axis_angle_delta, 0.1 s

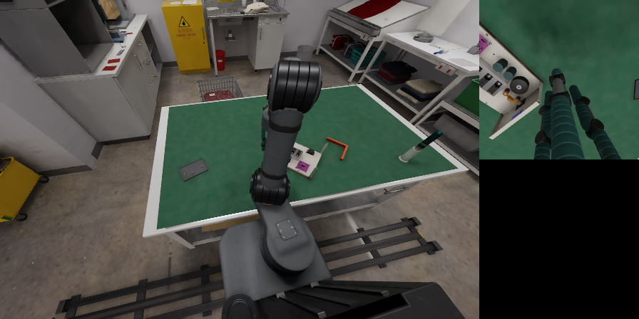R 469 -92 194, -2 0 -100, -73 69 1, 34. Base. Camera 12 153 772, 58 -13 -80, -22 -98 0

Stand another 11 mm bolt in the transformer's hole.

position: 1.2 4.4 -2.0; rotation: 0.46 -0.86 0.24 0.5
base: 0.0 0.0 0.0
